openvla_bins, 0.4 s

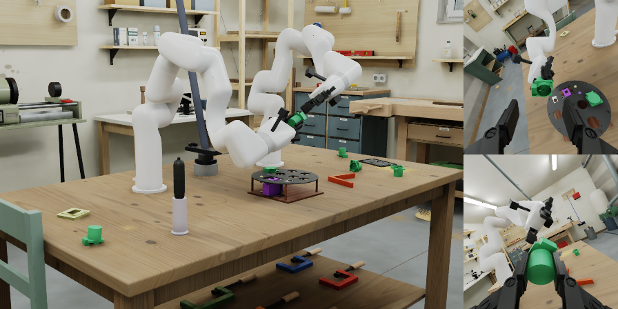R 207 -107 1892, 66 -45 60, 74 54 -40, 35. L 283 -177 1952, -65 53 -54, -45 30 84, 66. Camera 498, 0 -98 -18

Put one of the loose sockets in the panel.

131 123 132 137 130 120 0 128 128 127 128 128 128 189
